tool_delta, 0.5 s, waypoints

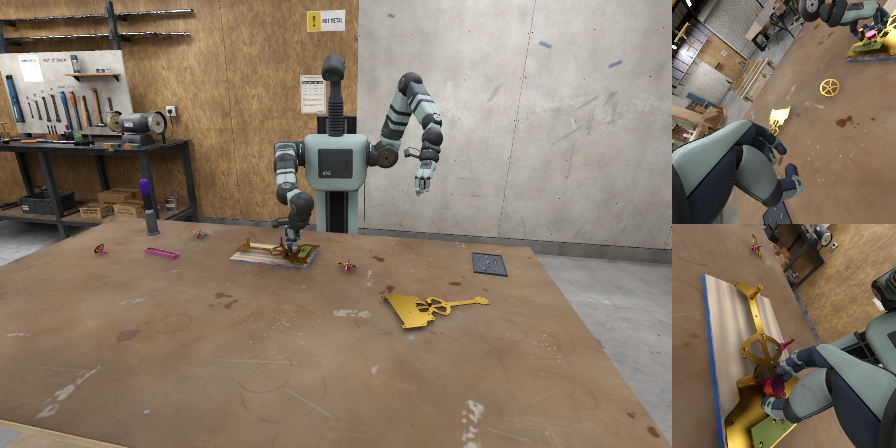R -146 483 1106, -1 100 -1, -34 0 94, 31, tips 12 18 104, 20 61 105, 5 61 105, -8 34 56. L 276 324 1167, 0 100 0, 37 0 93, 8, tips 15 -25 91, 15 -54 92, 5 -36 62, -8 -34 55. Base. Camera 526, 0 34 94, 100 0 0

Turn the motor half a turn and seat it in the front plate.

R500500500502501500481t500510500i500489500m500491500r500500499 L500500499500500500501t500502500i501501500m500500500r500500500 B500500500
